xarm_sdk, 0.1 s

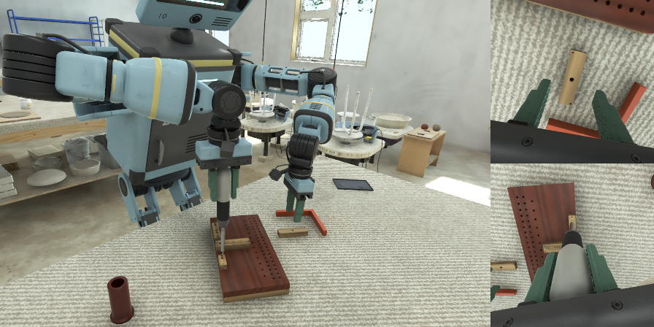R 463 -166 993, 0 0 -100, -41 -91 0, 35. L 473 108 839, -1 -6 -100, -84 54 -2, 53. Base. Camera 907 -564 1303, -64 67 -37, 71 70 4
right.set_servo_cartesian([462.7, -166.0, 993.4, -180.0, -0.1, -24.3])
right.set_gripper_position(267)
left.set_servo_cartesian([473.4, 108.0, 839.1, -178.8, -3.1, -122.8])
left.set_gripper_position(407)
base.move(0.0, 0.0, 0.0)

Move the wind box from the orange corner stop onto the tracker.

right.set_servo_cartesian([464.2, -169.3, 992.6, -180.0, -0.1, -24.3])
right.set_gripper_position(5)
left.set_servo_cartesian([476.8, 110.6, 834.8, -180.1, -0.3, -123.7])
